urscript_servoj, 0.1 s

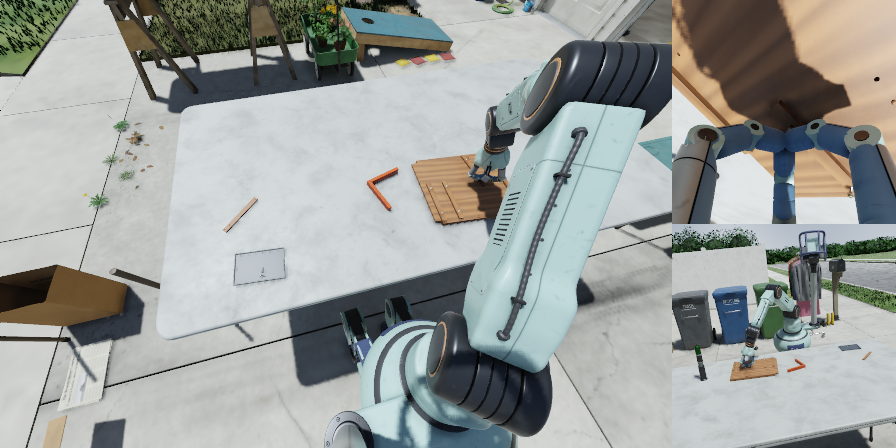R joints 37 40 85 -20 38 -41, 411 -435 36, -7 -35 -93, 94 30 -18, 0, tips 0 -7 132, 7 5 133, -7 4 132. Torso joints 180. Base. Head -14 62. Camera 41 194 650, 46 -11 -88, -24 -97 0
servoj([0.6532, 0.6993, 1.4877, -0.3410, 0.6693, -0.7073])
rq_move(255)
set_thumb([0.000, -0.007, 0.132])
set_index([0.007, 0.005, 0.133])
set_middle([-0.007, 0.004, 0.132])
set_torso([0.180])
set_base([0.000, 0.000, 0.0000])
set_head([-0.2446, 1.0811])

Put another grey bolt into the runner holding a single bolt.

servoj([0.6531, 0.7012, 1.4875, -0.3421, 0.6674, -0.7057])
set_thumb([0.000, -0.005, 0.132])
set_index([0.001, 0.000, 0.127])
set_middle([-0.003, 0.002, 0.129])
set_base([0.000, 0.000, 0.0001])
set_head([-0.2471, 1.0793])
